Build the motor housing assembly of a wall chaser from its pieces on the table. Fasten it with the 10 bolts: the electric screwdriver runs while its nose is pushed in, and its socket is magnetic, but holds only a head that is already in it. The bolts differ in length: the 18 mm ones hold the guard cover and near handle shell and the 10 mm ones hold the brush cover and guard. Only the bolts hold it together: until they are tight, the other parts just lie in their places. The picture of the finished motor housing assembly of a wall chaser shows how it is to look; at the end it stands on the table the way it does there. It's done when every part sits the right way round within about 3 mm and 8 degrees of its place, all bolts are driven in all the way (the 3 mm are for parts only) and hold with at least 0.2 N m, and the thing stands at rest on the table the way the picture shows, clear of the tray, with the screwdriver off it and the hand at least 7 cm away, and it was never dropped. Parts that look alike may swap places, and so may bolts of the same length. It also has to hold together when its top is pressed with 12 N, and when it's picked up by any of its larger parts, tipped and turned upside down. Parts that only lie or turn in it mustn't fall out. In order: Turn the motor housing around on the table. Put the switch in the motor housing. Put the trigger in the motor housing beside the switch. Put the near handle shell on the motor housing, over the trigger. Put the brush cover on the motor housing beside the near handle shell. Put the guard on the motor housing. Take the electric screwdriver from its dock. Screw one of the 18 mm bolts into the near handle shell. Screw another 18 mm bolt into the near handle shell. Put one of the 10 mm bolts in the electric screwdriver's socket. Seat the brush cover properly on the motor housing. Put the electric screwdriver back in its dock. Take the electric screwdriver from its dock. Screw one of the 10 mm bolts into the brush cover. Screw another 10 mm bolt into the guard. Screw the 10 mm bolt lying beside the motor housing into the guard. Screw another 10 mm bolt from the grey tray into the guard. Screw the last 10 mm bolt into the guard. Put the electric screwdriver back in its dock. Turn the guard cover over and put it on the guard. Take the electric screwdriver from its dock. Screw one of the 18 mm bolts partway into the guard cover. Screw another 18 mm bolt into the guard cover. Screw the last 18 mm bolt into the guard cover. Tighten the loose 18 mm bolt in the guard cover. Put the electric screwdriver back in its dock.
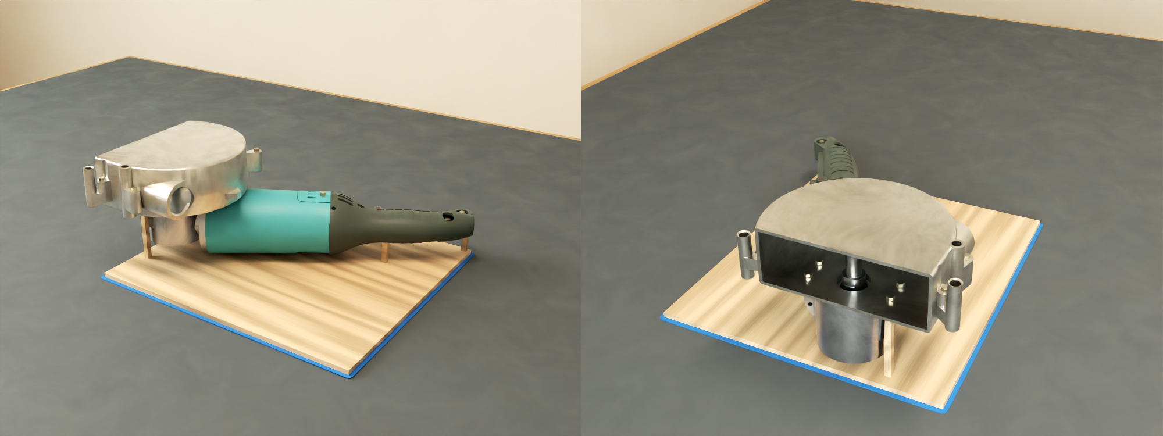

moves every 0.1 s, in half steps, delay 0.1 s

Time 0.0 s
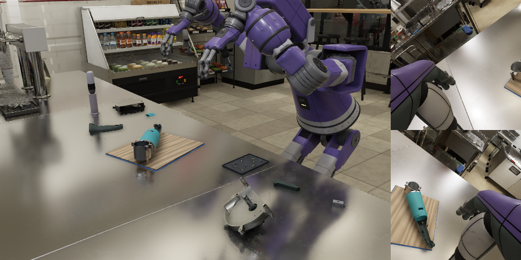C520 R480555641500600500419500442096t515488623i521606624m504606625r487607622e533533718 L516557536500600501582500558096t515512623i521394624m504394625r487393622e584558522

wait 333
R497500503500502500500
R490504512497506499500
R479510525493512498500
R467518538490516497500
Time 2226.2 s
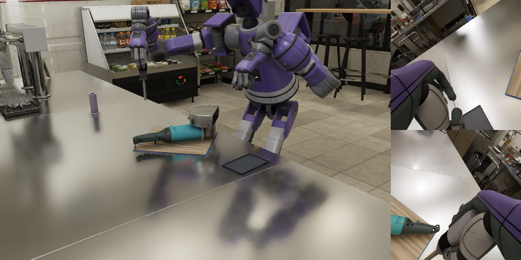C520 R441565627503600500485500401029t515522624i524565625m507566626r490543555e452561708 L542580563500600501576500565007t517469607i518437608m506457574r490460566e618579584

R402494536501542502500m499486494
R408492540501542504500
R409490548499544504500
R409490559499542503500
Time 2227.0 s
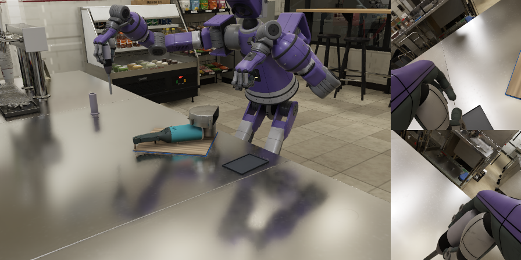C520 R397563652501600499426500433029t515522624i524565625m507566626r490543555e450555720 L542580563500600501576500565007t517469607i518437608m506457574r490460566e618579583

R436498575499540503500
R436500581501538502500t504531490
R434500586501538502500
R435498585499538503500
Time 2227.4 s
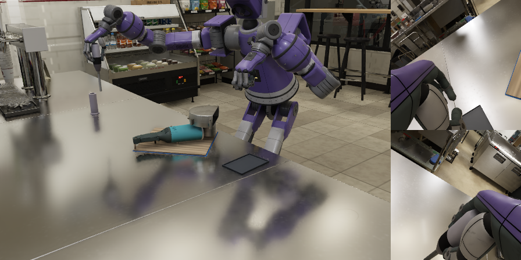C520 R384564667500600498411499454029t516522624i524565625m507566626r490543555e451554724 L542579563500600501576500565007t517469607i518437608m506457574r490460566e618579583

R437498589499540503500t503531490
R447500594501540502500
R456502595501538502500
R462500599501538504500e506488528
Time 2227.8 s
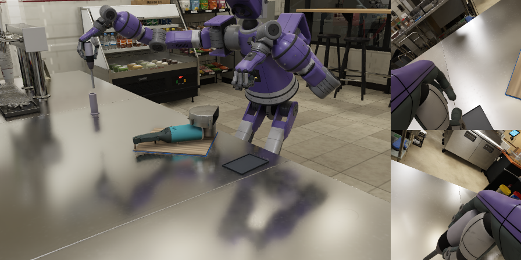C520 R371564687499600497402498483029t516522624i524565625m507566626r490543555e451552728 L542580563500600501576500565007t517469607i518437608m506457574r490460566e618579583

R465502596499536504500
R466510600501538502500
R472530587501534502500
R486562554501520502500
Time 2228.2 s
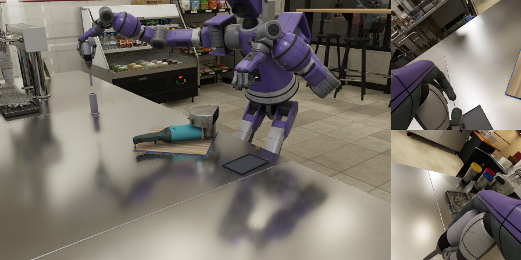C520 R363567709497600498401497511029t516522624i524565625m507566626r490543555e452550733 L542580563500600501576500565007t517469607i518437608m506457574r490460566e618579584

R497592522
R504602505
R504592501t502531490
R504574501e509512520
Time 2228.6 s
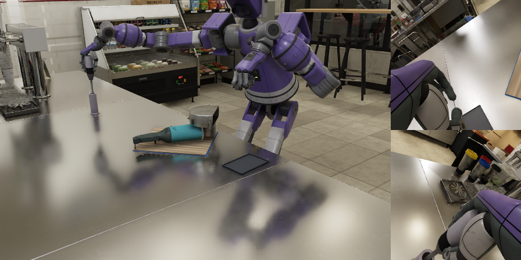C520 R362589713496600499401496516029t516522624i524565625m507566626r490543555e455557741 L542580563500600501576500565007t517469607i518437608m506457574r490460566e618579584

R503550501
R500532500
R497524499
R497520499500502500500
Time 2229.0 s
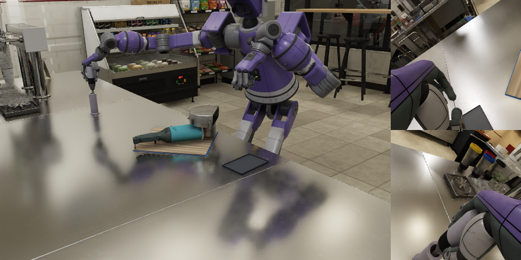C520 R362597714496600498401496516029t516522624i524565625m507566626r490543555e456558743 L542580563500600501576500565007t517469607i518437608m506457574r490460566e618578584

R500518500
R502508499
hold
hold
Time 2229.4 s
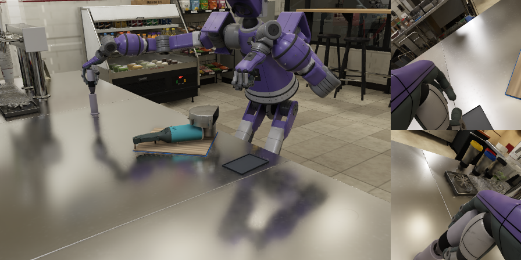C520 R362601713496600498402496517029t516522624i524565625m507566626r490543555e456559742 L542580563500600501576500565007t517469607i518437608m506457574r490460566e618578584

Rt503531490
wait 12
R499498498
hold
R499500498
R499502498
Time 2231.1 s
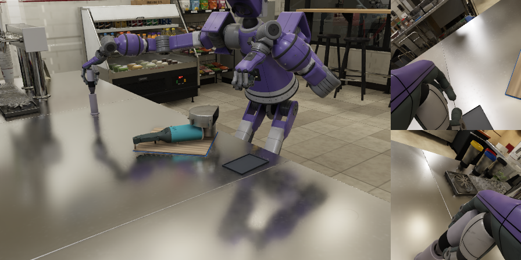C520 R362601713496600499402496517029t516522624i524565625m507566626r490543555e456560742 L542580563500600501576500565007t517469607i518437608m506457574r490460566e618578584

R499502498
R500504500
R500504500
R500506500
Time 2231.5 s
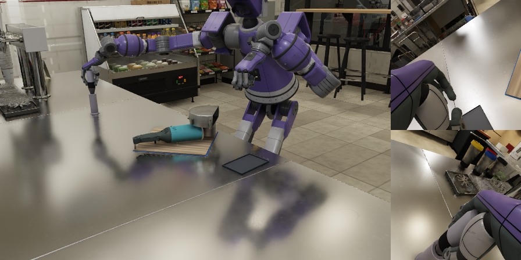C520 R361602713496600498402496517029t516522624i524565625m507566626r490543555e456560741 L542580563500600501576500565007t517469607i518437608m506457574r490460566e618578584

R500506500
R500504500
R500502500i497485495
hold
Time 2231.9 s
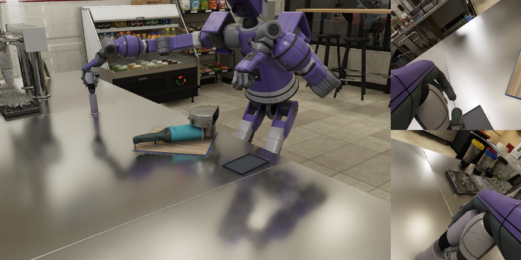C520 R361604713496600498402496517029t516522624i524565625m507566626r490543555e456561741 L542580563500600501576500565007t517469607i518437608m506457574r490460566e618578584

hold
hold
hold
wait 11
R500498500t501518496i499492498m499492497
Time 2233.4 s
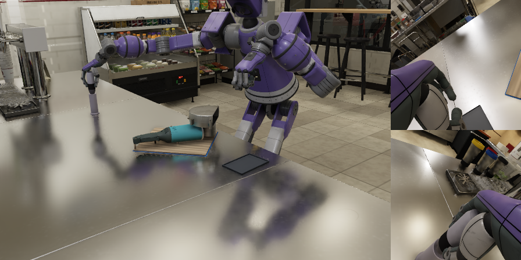C520 R361604713496600499402496517029t516522624i523565625m507566626r490543555e456561741 L542580563500600501576500565007t517469607i518437608m506457574r490460566e618578584

Rt500502500i500499500m500499500
Rt500499500i500501500m500501500
Rt500499500i500501500m501501500
Rt500499500i500502500m500502500
Rt500498500i500502500m500502500
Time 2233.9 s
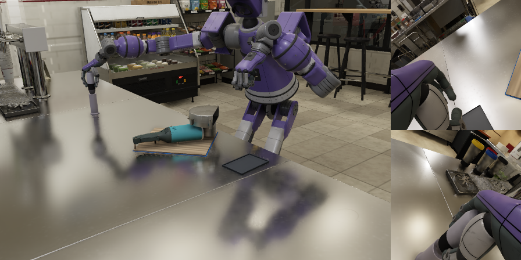C520 R361604713496600498402496517035t516519625i523568625m507568626r490543555e456561741 L542579563500600501576500565007t517469607i518437608m506457574r490460566e618578584

Rt500494499i500508500m500510499r500499503
Rt500490499i500513500m500514499r500497506
Rt500487500i500517500m499516500r500498508
Ri500513500m499512500
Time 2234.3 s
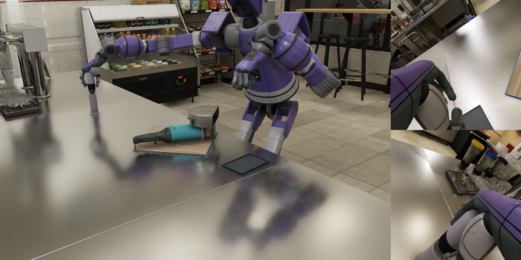C520 R361604713496600498402496517053t515511624i524578626m507580625r490541560e456561741 L542580563500600501576500565007t517469607i518437608m506457574r490460566e618578584

Ri500508500r500500504
Rt500499500
hold
Rr500500501
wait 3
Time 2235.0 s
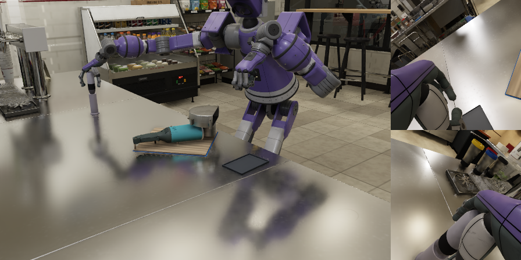C520 R361604713496600498402496517070t515504624i524589626m506589625r490540566e456561741 L542580563500600501576500565007t517469607i518437608m506457574r490460566e618578584

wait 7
R502492499
R502472499
R501446502
R503424503
R504412505
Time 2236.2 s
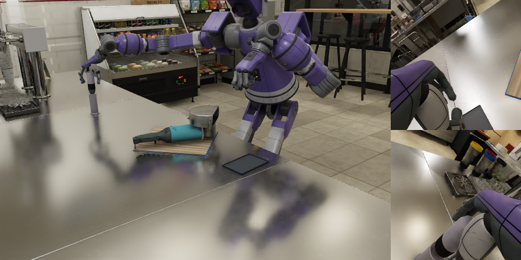C520 R362596713496600498402496517070t515504624i524589626m506589625r490540566e456558741 L542580563500600501576500565007t517469607i518437608m506457574r490460566e618578584

R505406507
R506418504
R503432503
R501456502
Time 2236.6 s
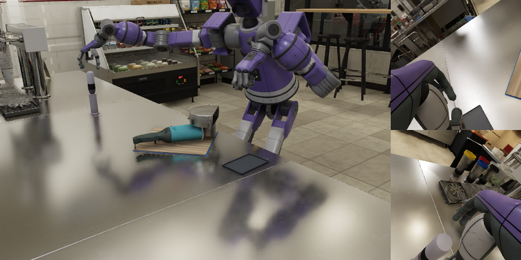C520 R363579714496600498402496517070t515504624i524589626m506589625r490540566e455554740 L542579563500600501576500565007t517469607i518437608m506457574r490460566e618578584

R500480500
hold
hold
hold
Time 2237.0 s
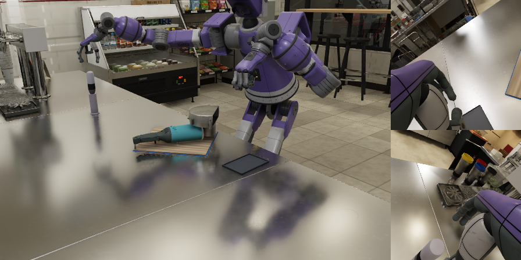C520 R363573714496600498402496517070t515504624i524589626m506589625r490540566e454552738 L542580563500600501576500565007t517469607i518437608m506457574r490460566e618578584

hold
hold
hold
hold
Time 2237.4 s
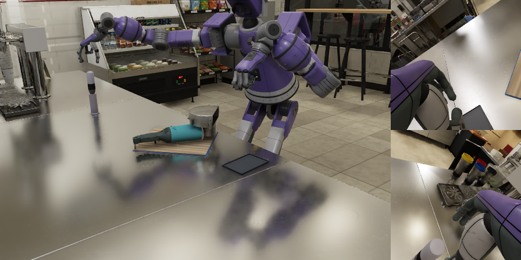C520 R363573714496600498402496517070t515504624i524589626m506589625r490540566e454552738 L542579563500600501576500565007t517469607i518437608m506457574r490460566e618578584

hold
hold
hold
hold
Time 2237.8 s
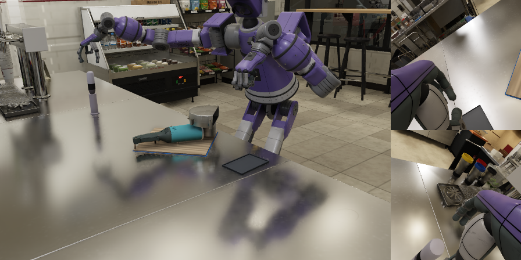C520 R363573714496600498402496517070t515504624i524589626m506589625r490540566e454552738 L542580563500600501576500565007t517469607i518437608m506457574r490460566e618578584

done
